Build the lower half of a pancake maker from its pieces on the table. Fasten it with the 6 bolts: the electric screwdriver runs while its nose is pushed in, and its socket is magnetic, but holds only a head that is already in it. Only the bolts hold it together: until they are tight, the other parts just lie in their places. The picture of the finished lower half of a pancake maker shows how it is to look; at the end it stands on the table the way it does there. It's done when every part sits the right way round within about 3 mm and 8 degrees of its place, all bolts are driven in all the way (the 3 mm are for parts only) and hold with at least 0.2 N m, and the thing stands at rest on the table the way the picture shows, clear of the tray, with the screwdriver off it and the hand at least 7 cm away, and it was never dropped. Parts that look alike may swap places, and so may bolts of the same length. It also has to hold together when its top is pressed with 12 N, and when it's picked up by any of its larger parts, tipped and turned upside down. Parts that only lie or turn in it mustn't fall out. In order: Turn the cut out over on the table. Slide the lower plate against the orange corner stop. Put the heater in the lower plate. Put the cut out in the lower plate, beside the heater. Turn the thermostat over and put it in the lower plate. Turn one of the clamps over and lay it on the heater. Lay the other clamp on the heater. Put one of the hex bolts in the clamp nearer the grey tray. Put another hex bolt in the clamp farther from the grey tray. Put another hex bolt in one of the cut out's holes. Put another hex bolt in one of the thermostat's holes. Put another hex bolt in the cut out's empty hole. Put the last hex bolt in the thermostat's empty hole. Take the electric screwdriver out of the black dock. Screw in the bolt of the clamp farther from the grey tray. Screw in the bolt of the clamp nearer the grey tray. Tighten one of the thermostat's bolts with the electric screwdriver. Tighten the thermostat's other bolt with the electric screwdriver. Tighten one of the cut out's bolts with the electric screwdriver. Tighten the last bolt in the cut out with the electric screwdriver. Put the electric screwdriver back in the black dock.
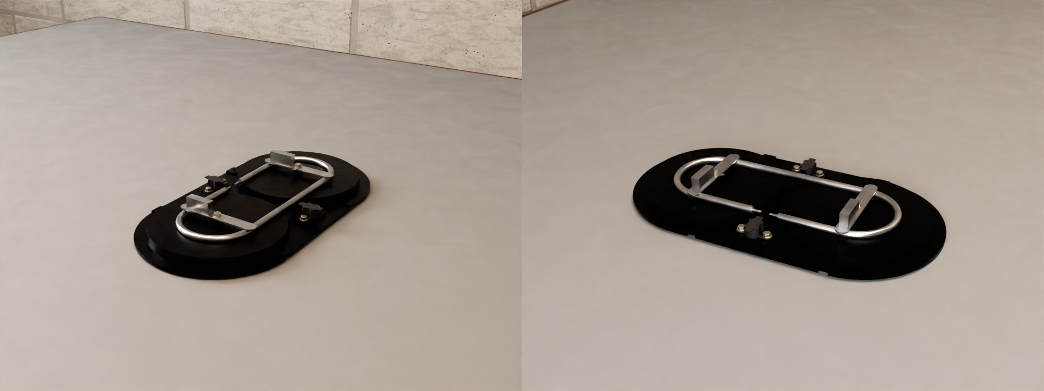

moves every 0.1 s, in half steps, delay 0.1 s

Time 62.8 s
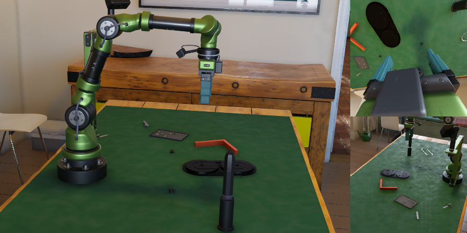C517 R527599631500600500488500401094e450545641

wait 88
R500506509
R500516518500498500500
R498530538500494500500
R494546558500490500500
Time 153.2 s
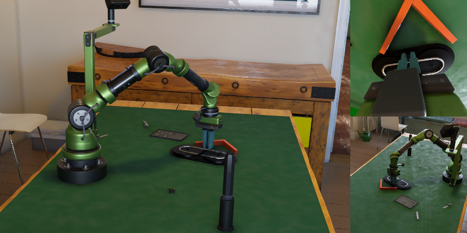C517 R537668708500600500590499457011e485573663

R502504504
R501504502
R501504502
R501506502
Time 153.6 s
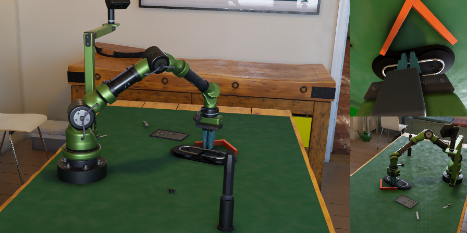C517 R537668708500600500590499457011e485574663

hold
hold
hold
hold
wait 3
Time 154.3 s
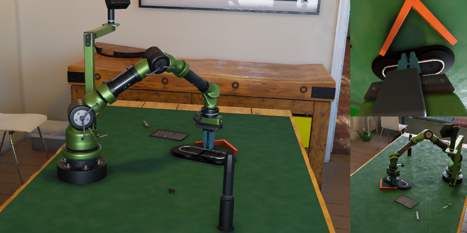C517 R537668708500600499590499457011e485574664

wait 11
R500500500
hold
R500504500
hold
hold
hold
hold
R500506500
hold
R500506500500500500506
hold
hold
hold
hold
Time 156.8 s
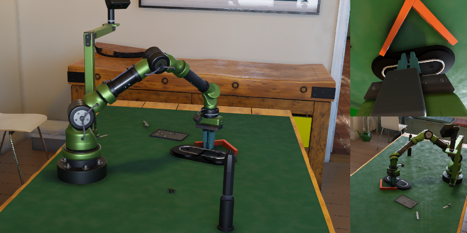C517 R537669708501600500590499457011e485574663

hold
hold
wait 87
R500498500
R500492500
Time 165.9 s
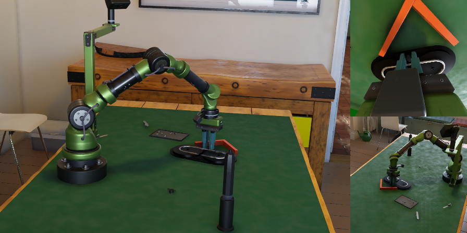C517 R537669708501600500590499457017e486574664

R502482499
R499468494
R498456486500500500507
R490460465500502500500
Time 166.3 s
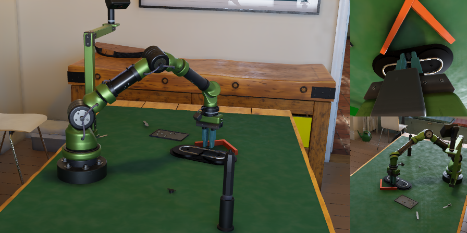C517 R537666708501600500590499456017e484572663

R482470438500504500500
R478484415500504500500
R474494404501506502500
R473498396501506502500
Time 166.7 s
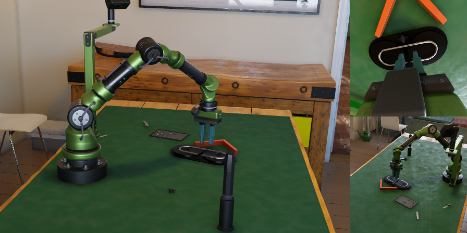C517 R534659696501600500589499455024e479564655

R472498389498506501500
R471498388498506501500
R471500388500506500500
R470500390500506500500
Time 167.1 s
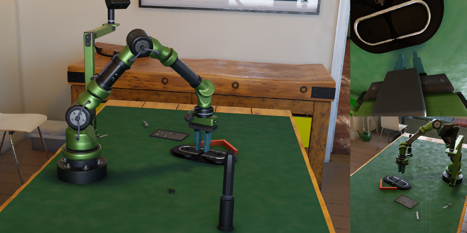C517 R528659673500600500587500450024e471556644

R469500393498506501500
R468500394498504501500
R468500394498506501500
R467502398
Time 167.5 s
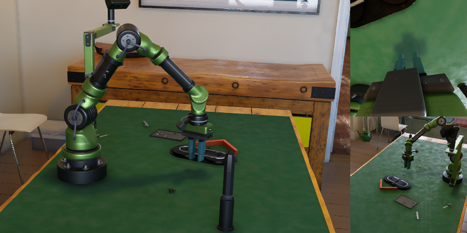C517 R522659650501600500585500447024e463551635

R469508406501506502500
R475518428
R484528452
R492530473498502501500
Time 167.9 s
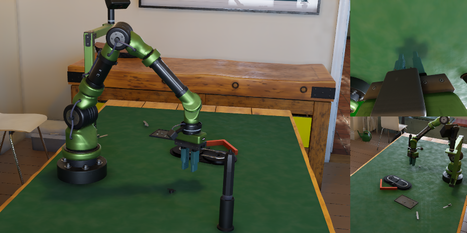C517 R515660630500600501583500444024e458550629

R497526488
R499516498
hold
hold
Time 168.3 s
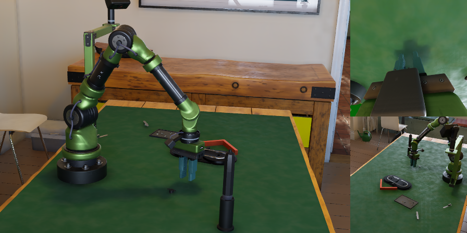C517 R514666627500600500582500443024e461552626

hold
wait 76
R499498498
R499490498
R496482495504498498500
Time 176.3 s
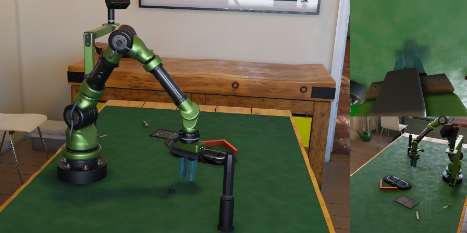C517 R514665626500600500582500443024e461552627

R484474485510496493500
R466474470517494490514
R450484451525490484500
R443500441531488481500
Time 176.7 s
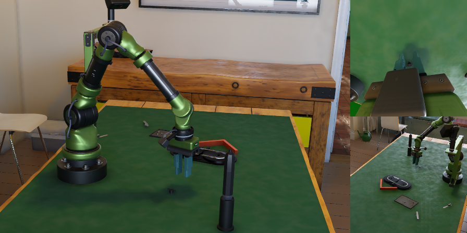C517 R509660622505599509584501446027e453549624

R455518451527490483500e464508446
R471532467518494487500
R487534482e508516470
R497524493502498499500
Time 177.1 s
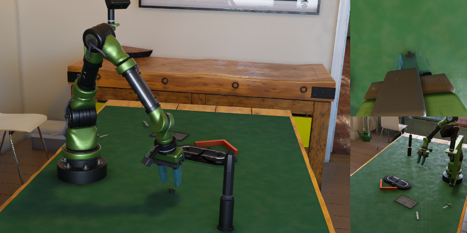C517 R501665613515595527587500451038e445550613

R500512500
hold
hold
hold
hold
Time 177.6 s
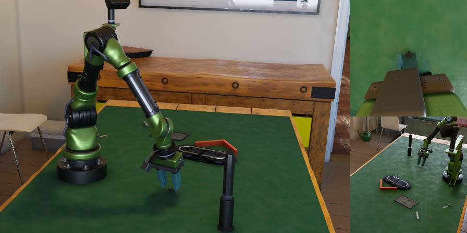C517 R501667613515595527588500452038e447551611

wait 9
R501506497
R502514495
R502518495
R501516497500498500500
